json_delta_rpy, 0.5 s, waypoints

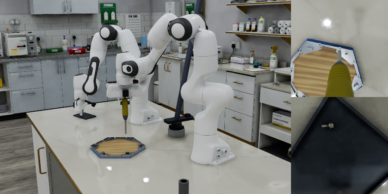R 373 -673 26, 0 0 -100, 56 83 0, 2. L 295 -78 226, 0 -2 -100, -96 30 0, 34. Camera 1062 1658 707, -45 -86 -23, -89 46 -2

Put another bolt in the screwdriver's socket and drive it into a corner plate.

{"right": {"position": {"x": -0.3, "y": 0.3, "z": 4.8}, "rotation": {"roll": 0.1, "pitch": 0.1, "yaw": -0.1}, "grip": 0.00}, "left": {"position": {"x": 0.0, "y": -0.3, "z": 0.8}, "rotation": {"roll": 0.1, "pitch": -0.2, "yaw": 0.2}, "grip": 0.34}}
